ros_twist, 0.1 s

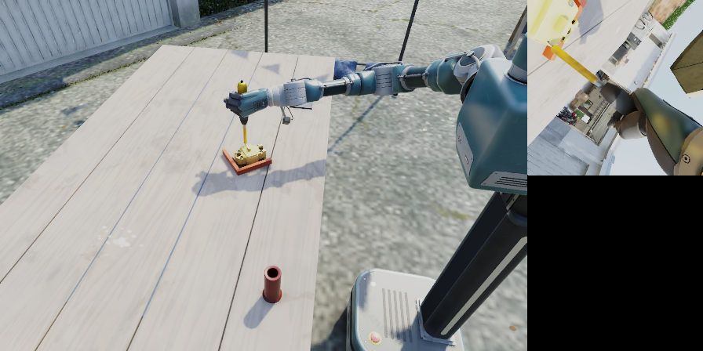R 737 -246 960, 93 -35 -6, 34 93 -10, 0, tips 10 51 119, 20 37 118, 7 40 72, -10 40 71, -22 38 68. Base. Camera 422 677 1538, 15 -71 -69, -98 -20 -1

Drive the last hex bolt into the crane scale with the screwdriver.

twist: {linear: {x: -0.006, y: -0.002, z: -0.017}, angular: {x: 0.00, y: 0.00, z: 0.00}}
gripper: {position: 0.000}
thumb: {thumb_x: 0.000, thumb_y: 0.000, thumb_z: 0.000}
index: {index_x: 0.000, index_y: 0.000, index_z: 0.000}
middle: {middle_x: 0.000, middle_y: 0.000, middle_z: 0.000}
ring: {ring_x: 0.000, ring_y: 0.000, ring_z: 0.000}
little: {little_x: 0.000, little_y: 0.000, little_z: 0.000}
cmd_vel: {linear: {x: 0.000, y: 0.000}, angular: {z: 0.00}}
